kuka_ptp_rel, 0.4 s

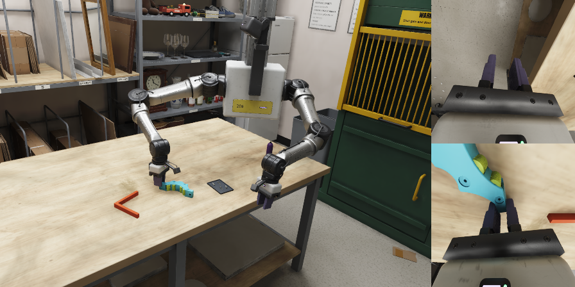R joints 60 71 -86 102 -106 68 -34, 440 -435 33, 0 0 -100, 93 -37 0, 15. L joints 72 9 -83 59 72 -76 -4, 644 19 81, 9 -11 -99, -80 -59 -1, 27. Torso joints 311. Base. Camera 1827 -230 834, -92 3 -39, 0 100 7

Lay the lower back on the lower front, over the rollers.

R: PTP_REL {A1 -0.06, A2 -0.05, A3 -0.02, A4 -0.06, A5 -0.02, A6 -0.08, A7 -0.01}
R: GRIP(29.8)
